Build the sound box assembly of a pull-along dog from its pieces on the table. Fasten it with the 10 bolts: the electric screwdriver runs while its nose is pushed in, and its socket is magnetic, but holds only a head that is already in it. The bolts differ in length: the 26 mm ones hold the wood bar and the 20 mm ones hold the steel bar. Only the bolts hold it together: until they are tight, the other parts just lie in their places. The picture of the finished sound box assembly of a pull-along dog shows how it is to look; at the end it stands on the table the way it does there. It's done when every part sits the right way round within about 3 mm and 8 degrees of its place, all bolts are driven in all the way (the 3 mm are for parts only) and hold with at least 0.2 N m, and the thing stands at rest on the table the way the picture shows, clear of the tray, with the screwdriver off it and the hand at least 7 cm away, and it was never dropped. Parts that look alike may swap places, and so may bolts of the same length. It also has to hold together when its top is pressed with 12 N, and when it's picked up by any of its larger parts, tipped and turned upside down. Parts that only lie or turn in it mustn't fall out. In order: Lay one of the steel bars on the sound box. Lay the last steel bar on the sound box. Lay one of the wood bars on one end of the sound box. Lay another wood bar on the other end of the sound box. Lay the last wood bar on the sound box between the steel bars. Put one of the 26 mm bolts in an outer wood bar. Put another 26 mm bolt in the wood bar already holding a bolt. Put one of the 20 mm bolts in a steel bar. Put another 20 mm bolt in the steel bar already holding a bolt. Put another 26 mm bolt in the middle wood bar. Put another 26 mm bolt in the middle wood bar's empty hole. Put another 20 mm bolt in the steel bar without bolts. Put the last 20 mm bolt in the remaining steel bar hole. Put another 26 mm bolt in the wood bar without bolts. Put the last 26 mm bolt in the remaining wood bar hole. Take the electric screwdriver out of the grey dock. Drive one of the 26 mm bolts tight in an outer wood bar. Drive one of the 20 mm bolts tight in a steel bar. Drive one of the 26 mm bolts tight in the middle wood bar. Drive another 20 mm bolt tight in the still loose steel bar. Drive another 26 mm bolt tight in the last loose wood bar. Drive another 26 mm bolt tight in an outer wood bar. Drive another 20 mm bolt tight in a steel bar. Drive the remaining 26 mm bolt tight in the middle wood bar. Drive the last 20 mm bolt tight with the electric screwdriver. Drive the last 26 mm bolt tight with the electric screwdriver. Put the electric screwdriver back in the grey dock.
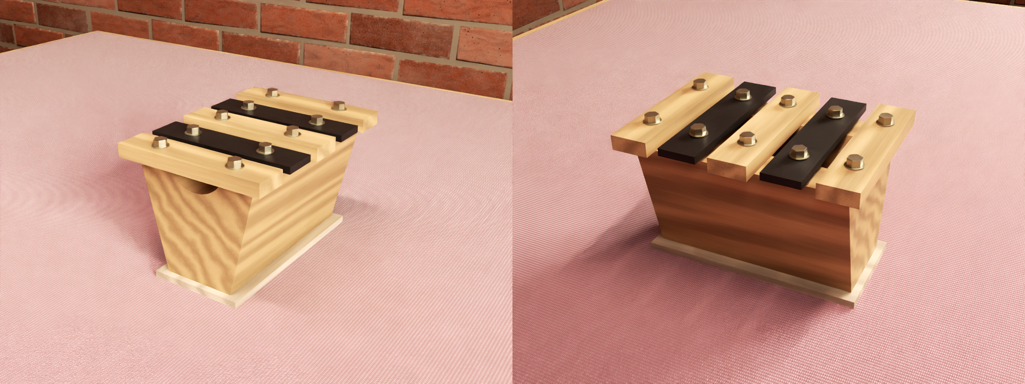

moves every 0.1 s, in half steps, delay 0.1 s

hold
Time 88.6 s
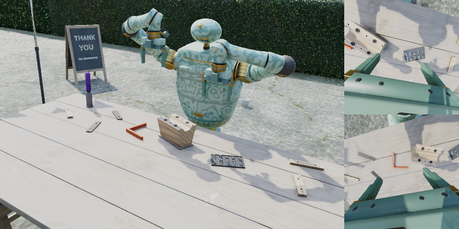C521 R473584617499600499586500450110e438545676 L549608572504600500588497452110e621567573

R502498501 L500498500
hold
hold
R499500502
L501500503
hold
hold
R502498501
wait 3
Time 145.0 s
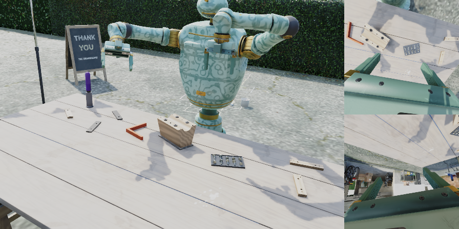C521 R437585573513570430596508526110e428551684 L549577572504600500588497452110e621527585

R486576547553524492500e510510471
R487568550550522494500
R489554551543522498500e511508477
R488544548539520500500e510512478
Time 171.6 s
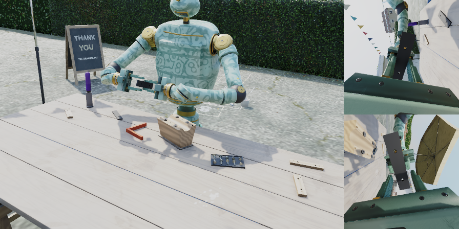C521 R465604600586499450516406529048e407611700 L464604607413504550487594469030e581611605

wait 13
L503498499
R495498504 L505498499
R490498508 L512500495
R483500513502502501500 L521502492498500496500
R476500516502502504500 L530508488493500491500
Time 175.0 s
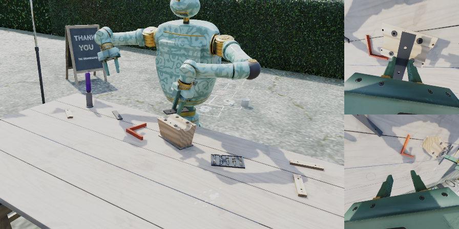C521 R415603641519589457596474488048e385569732 L507632584489599507562512423030e588575590

R446488552516508544500 L530534485486502473500
R453486544514506539500 L520534493491500481500
R464488534511504532500 L510530499494500490500
R471490525509504524500 L503524502
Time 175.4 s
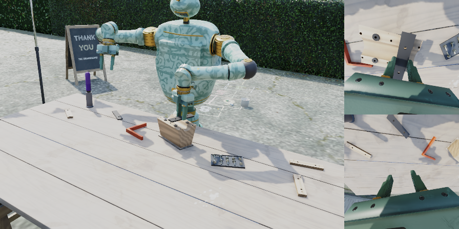C521 R404600651490593465598504482048e385565735 L512640582504600498563496422030e585576589

R483494518507502516500 L502516504
R491498511504502509500 L501508503
R497500505 L499502502
hold
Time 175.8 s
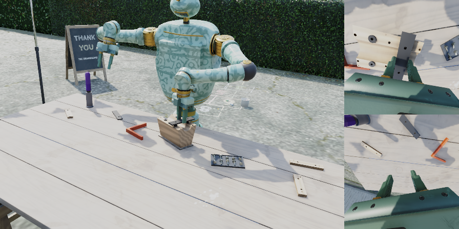C521 R401599653482593468597512480048e385564735 L512643582504600498563496422030e585577590

hold
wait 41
L500500500
L500504500
L499508502
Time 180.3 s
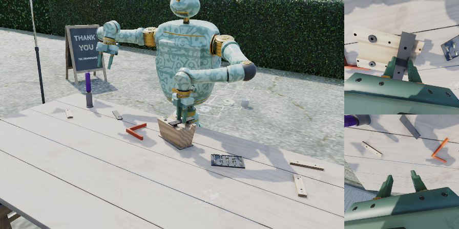C521 R401599653482593468597512481048e385564735 L512643582503600498563496422030e585578590

L499510502498502499500
L502508501
L502504501
L502502501
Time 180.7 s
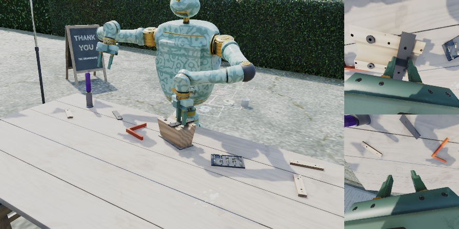C521 R401599653482593468597512481048e385564735 L512645582504600497562496422030e584578590

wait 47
L502502501499498502500
L503500499
hold
hold
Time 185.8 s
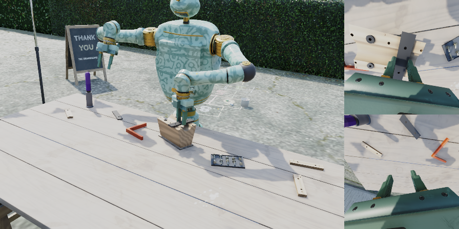C521 R401599653482593468597512481048e385564735 L512645582504600497563496422030e585578590

hold
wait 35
L500500500500500500515
L500500500500500500510
hold
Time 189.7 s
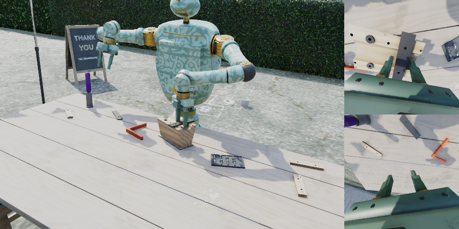C521 R401599653482593468597512481048e385564735 L512645582504600498563496422040e584578590

hold
L502494501
L502490501
L501490503
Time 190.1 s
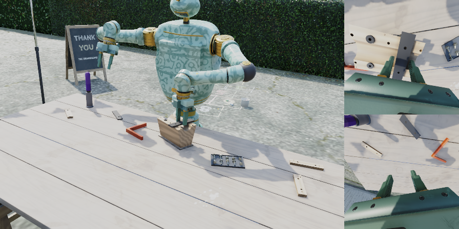C521 R401599653482593468597512481048e385564735 L512644582504600497563496422040e585578590

L501492503
hold
hold
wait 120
R503494502 L500496500
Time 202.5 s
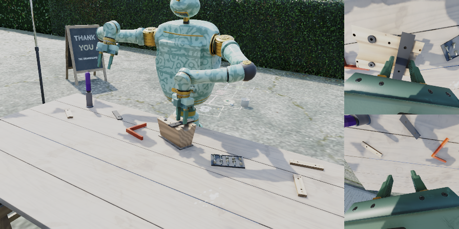C521 R401599653482593468597512481048e385564735 L512643582504600497563496422040e585577590

R505488503 L502494501
R506488506502496501500 L500488500
R508496510504494500500 L500484500
R512514512507490500500 L502478501
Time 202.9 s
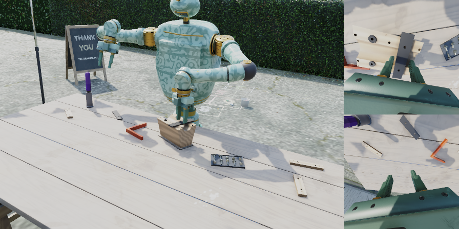C521 R403598654483594469598512483048e385563735 L512641582504600497563496422040e585576590

R516536509510486499500 L507474500
R521560508512482500500 L514468499
R525580505514478499506 L519462499
R525592505515476497500 L526462499
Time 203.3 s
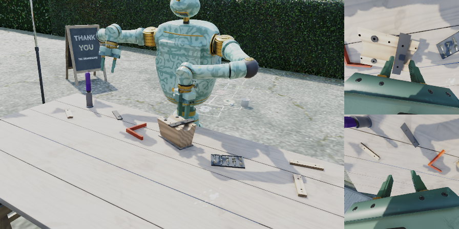C521 R407610656487596475599513497054e385567733 L515635582503600497563496422040e588573590

R525596505515474497500 L532462498
R526598506515474497500 L539466497
R529596506515474497500 L544466496
R530596504514474496500 L548468498
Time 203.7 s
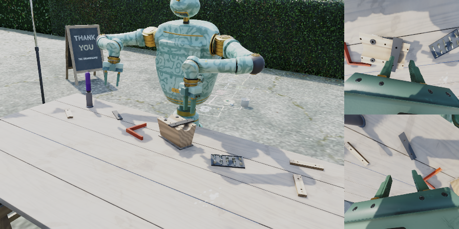C521 R412630656493599485598510517054e386576729 L523627581503600497563496422040e596568592

R528596500514474496500 L549468499503500499500
R523596504512476495500 L548470498
R519598507512478495500 L545472499
R516592509509480496500 L539476500
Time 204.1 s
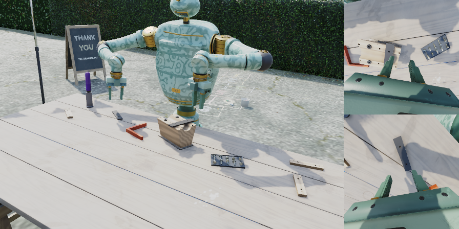C521 R417652657498600494594504535054e388586724 L532621581503600498563496422040e605565595

R513582505506484497500 L534480501
R507564504504490498500 L525484501
R503546502501494498500 L519488499
R500528500501498498500 L513492498
